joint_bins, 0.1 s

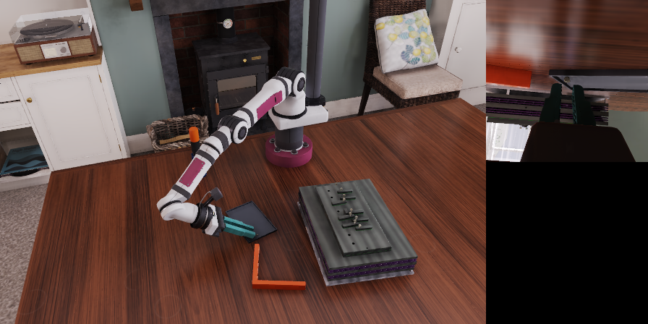R joints 52 90 27 -17 137 -13, 360 -245 786, 6 83 -56, -100 7 0, 12. Camera 1127 -416 1604, -79 17 -59, 25 97 -5

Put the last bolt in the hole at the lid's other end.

128 130 124 126 130 127 38
